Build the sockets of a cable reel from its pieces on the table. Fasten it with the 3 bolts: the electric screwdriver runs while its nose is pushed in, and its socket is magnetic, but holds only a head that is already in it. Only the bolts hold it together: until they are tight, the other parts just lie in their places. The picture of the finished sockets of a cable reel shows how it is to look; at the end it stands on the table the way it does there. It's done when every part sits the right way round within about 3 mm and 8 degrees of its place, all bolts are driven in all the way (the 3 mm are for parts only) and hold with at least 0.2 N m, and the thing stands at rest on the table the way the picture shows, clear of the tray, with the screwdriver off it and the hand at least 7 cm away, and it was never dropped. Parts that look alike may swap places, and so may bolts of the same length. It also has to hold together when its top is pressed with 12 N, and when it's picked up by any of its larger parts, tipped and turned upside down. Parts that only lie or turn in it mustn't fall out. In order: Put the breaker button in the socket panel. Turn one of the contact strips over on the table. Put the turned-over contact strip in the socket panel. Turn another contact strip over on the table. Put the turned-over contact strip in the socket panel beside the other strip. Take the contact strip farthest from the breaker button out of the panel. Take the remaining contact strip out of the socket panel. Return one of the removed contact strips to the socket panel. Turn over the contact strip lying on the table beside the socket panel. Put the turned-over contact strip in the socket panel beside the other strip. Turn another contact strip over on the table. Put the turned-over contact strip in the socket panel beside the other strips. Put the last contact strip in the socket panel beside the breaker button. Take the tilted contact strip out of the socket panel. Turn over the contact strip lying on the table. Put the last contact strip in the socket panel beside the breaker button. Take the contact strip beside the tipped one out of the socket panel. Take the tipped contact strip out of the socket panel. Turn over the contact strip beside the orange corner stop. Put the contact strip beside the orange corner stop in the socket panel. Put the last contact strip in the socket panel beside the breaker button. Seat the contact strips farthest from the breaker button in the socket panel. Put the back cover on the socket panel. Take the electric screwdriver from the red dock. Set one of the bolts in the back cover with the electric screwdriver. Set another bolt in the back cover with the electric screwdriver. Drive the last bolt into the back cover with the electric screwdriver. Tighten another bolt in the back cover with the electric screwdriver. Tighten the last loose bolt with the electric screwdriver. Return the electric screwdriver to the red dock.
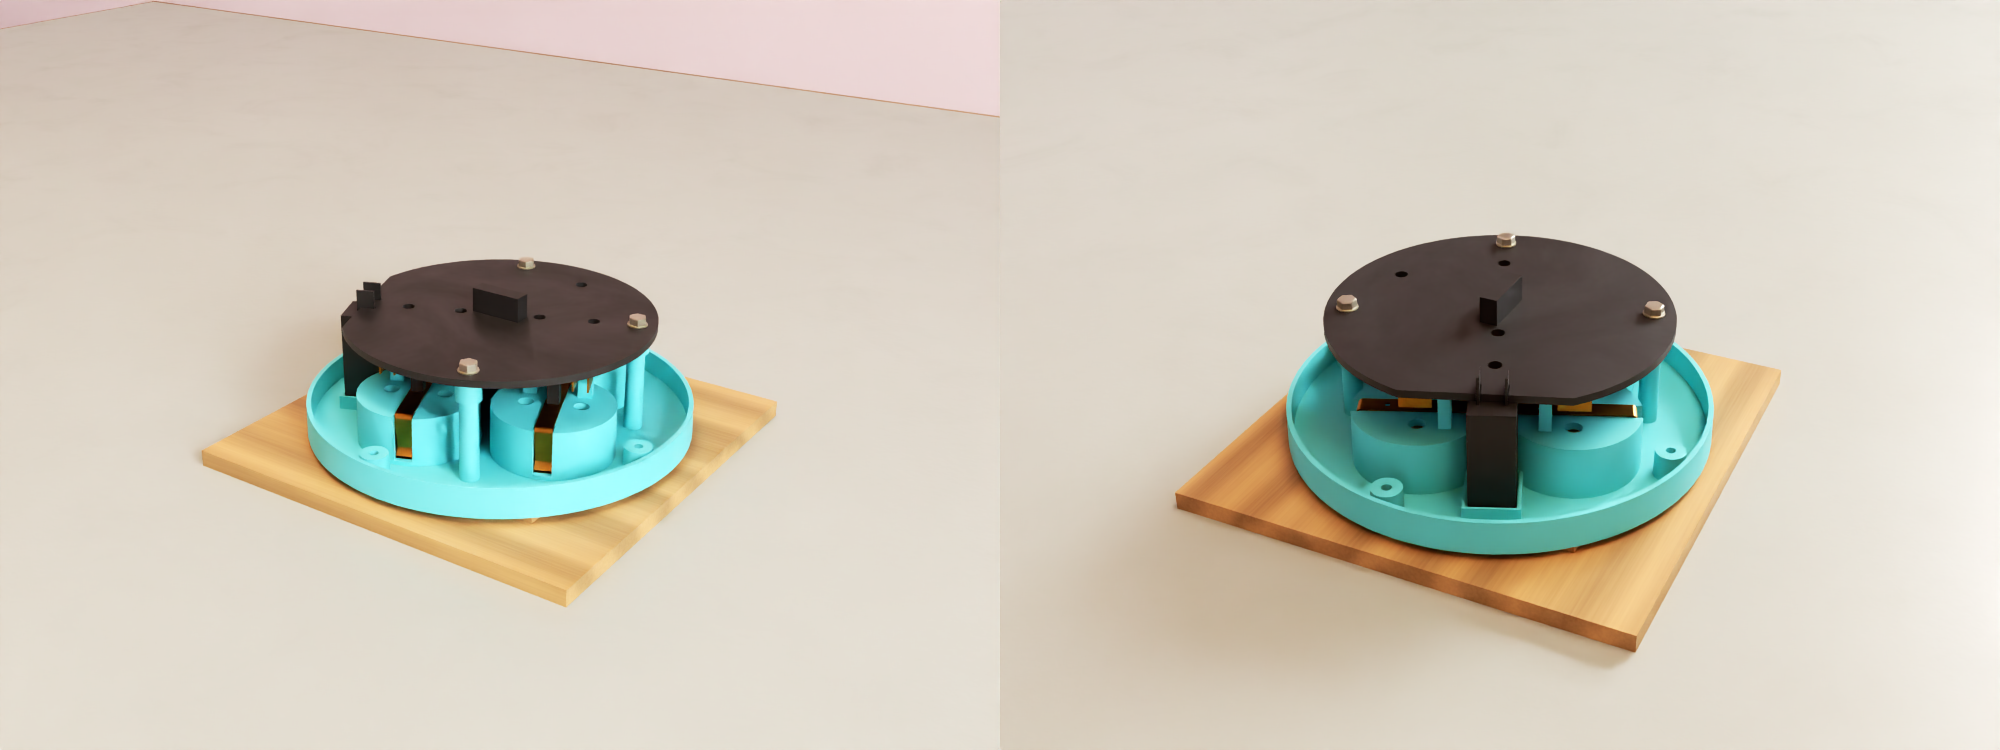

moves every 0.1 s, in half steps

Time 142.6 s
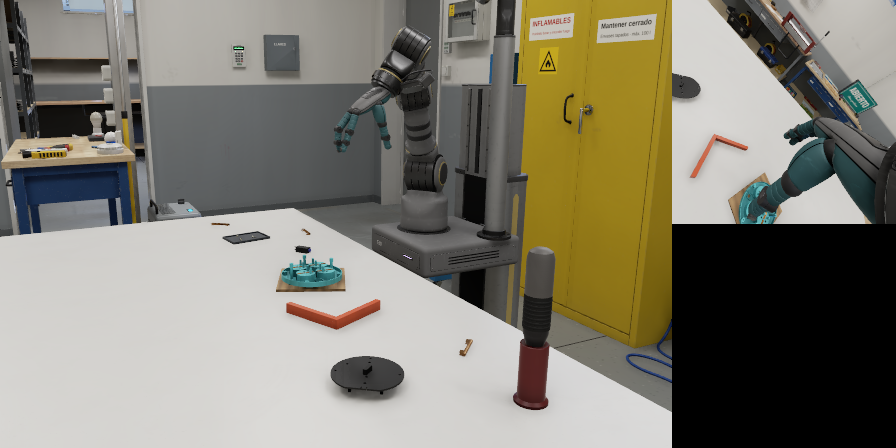C513 R509526549500600500409500459081t513490603i518589604m503589605e544502637

R499498503
hold
hold
hold
R498500501
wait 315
R499502503
R499514503e500514500
R497530503e500532500
R496548502e499552498
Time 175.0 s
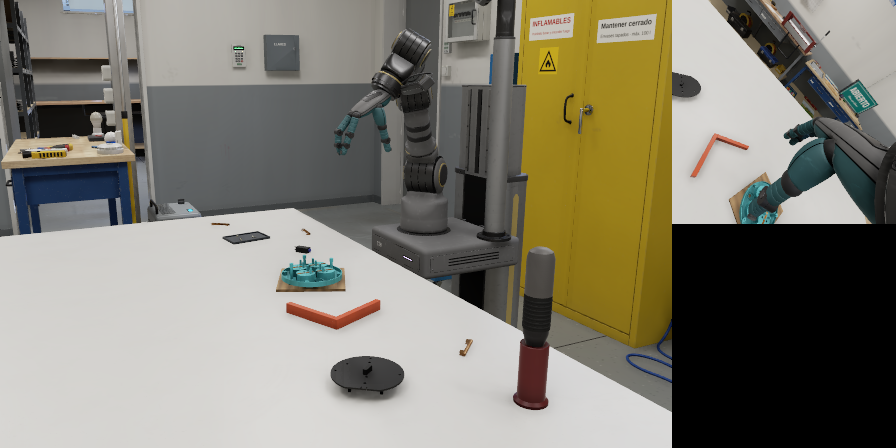C513 R510528549500600500409500459081t513490603i518589604m503589605e544503637

R498560501e499566498
R498572501e500576500
R499580503e500584500
R499582503e502592499
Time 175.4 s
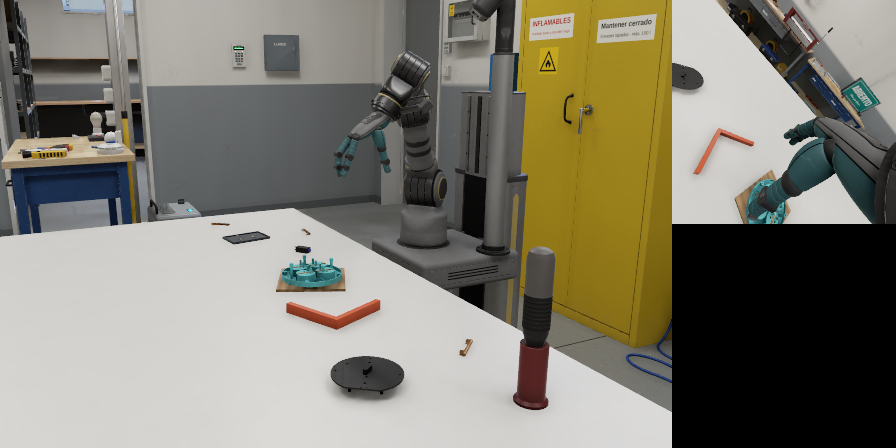C513 R509540549500600501409500459081t513490603i518589604m503589605e543513637

R499580503e504598498
R499572503e506598498
R500562504e507594497
R498546505e507584497
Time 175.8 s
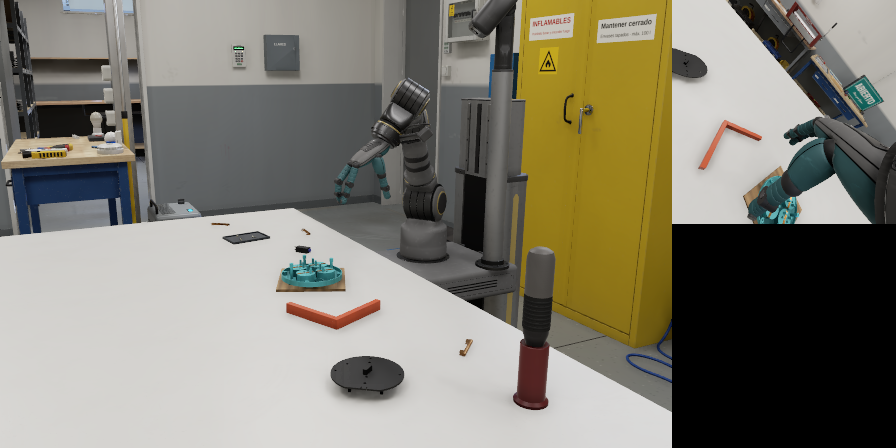C513 R509552549500600501408501460081t513490603i518589604m503589605e543523637

R498528505e507568497
Re507548497
hold
hold
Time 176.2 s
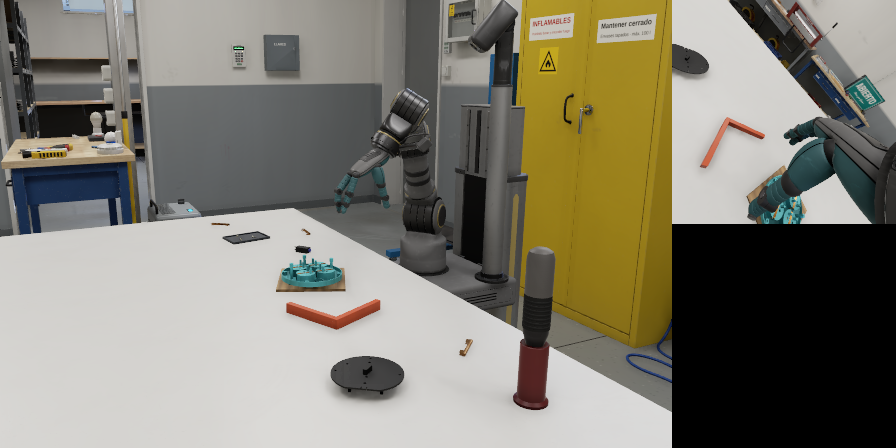C513 R509556549500600500409500459081t513490603i518589604m503589605e544532637

hold
hold
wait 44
Rm500499500
Ri498500500m500484499
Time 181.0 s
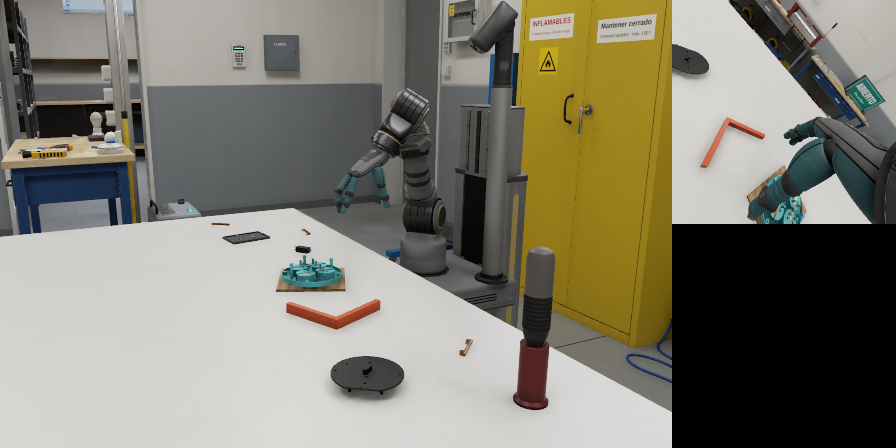C513 R509556549500600500409500459081t513490603i518589604m503588605e544532637

Ri496500500m500463488
Ri496500500m501454468
Ri497500500m502466463
hold
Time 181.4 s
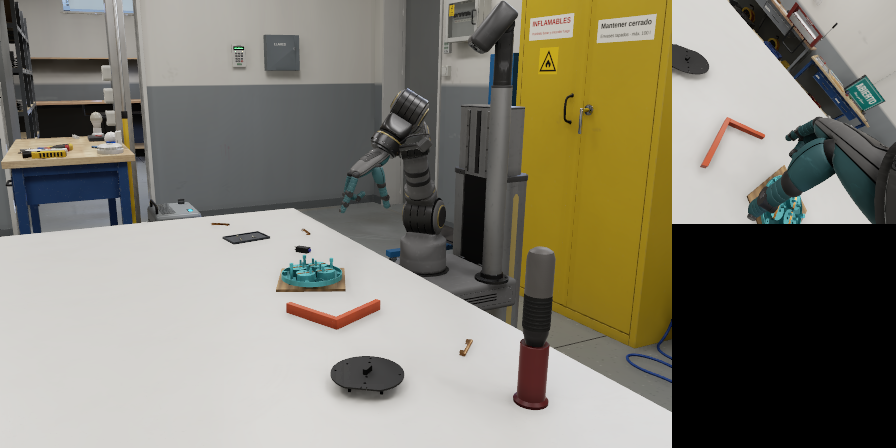C513 R509556549500600500409500459062t513490603i513589604m505538572e544532637

hold
Rm500499494
hold
hold
hold
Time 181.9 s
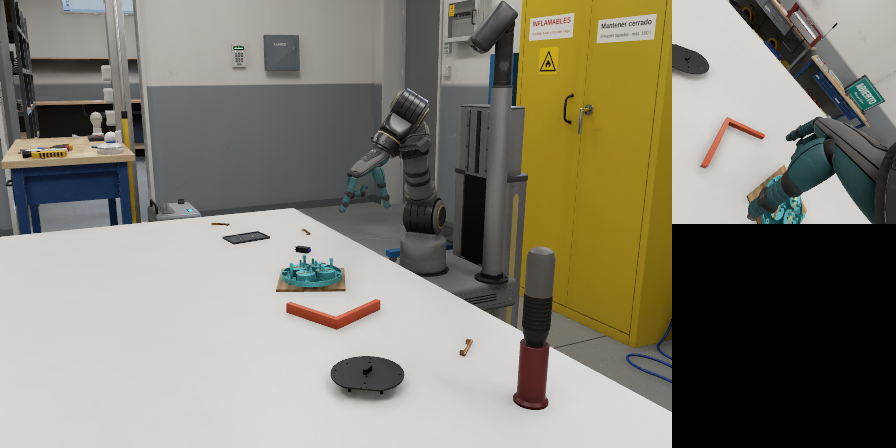C513 R509556549500600500409500459061t513489603i513589604m505536563e544532637

hold
B499498500
B496489500
B491475500
B486461500
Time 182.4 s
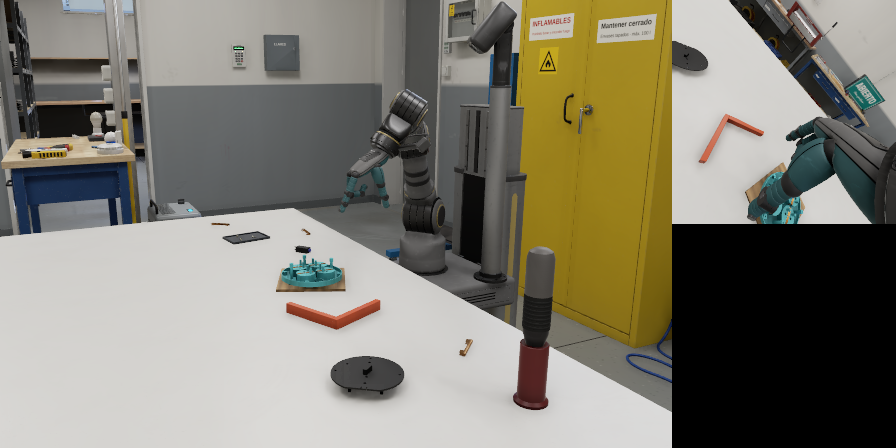C513 R509556553500600500409500459061t513489603i513589604m505536563e543532642

B482452500
B481448500
B482449500
B485457500
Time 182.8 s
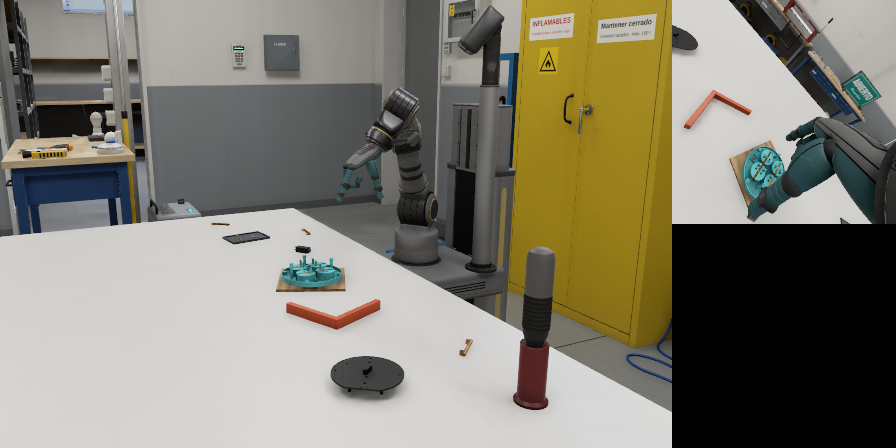C513 R507556576500600500409500459061t513489603i513589604m505536563e542532664

B489469500
B494484501
hold
hold
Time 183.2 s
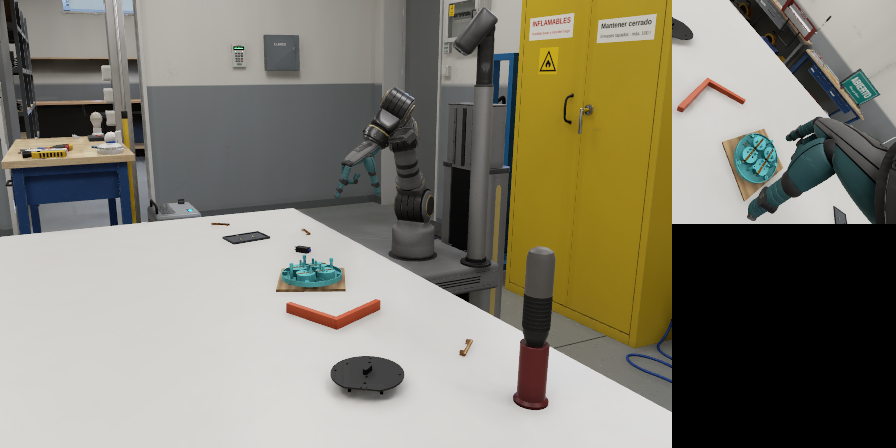C513 R507556585500600500409500459061t513489603i513589604m505536563e541532672

hold
R499498503
hold
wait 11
R497500503t500503501i500497501
